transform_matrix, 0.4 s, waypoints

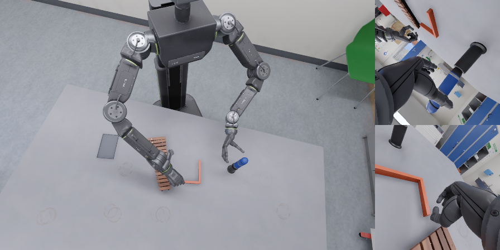R 620 -229 58, 12 7 -99, 89 44 14, 3, tips 14 28 90, 15 51 91, 5 37 62, -8 34 55, -17 33 50. L 627 82 147, 98 16 -10, -13 96 26, 81, tips 12 9 104, 17 -89 104, 3 -88 106, -11 -88 102, -23 -84 88. Base. Camera 757 -290 1137, -35 19 -92, 37 93 5
right matrix: -0.447 0.886 0.121 0.620 0.895 0.442 0.068 -0.229 0.006 0.139 -0.990 0.058; gripper: 0.003; thumb: 0.014 0.028 0.090; index: 0.015 0.051 0.091; middle: 0.005 0.037 0.062; ring: -0.008 0.034 0.055; little: -0.017 0.033 0.050
left matrix: -0.143 -0.132 0.981 0.627 0.245 0.955 0.165 0.082 -0.959 0.264 -0.104 0.147; gripper: 0.081; thumb: 0.012 0.009 0.104; index: 0.017 -0.089 0.104; middle: 0.003 -0.088 0.106; ring: -0.011 -0.088 0.102; little: -0.023 -0.084 0.088
base: 0.000 0.000 0.000

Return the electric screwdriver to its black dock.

right matrix: -0.447 0.886 0.120 0.620 0.895 0.442 0.068 -0.229 0.007 0.138 -0.990 0.058; gripper: 0.004; index: 0.014 0.051 0.091; middle: 0.006 0.037 0.062
left matrix: -0.138 -0.137 0.981 0.625 0.236 0.957 0.167 0.082 -0.962 0.255 -0.100 0.147; thumb: 0.013 0.009 0.104; index: 0.017 -0.088 0.105; middle: 0.004 -0.088 0.106; little: -0.024 -0.086 0.087
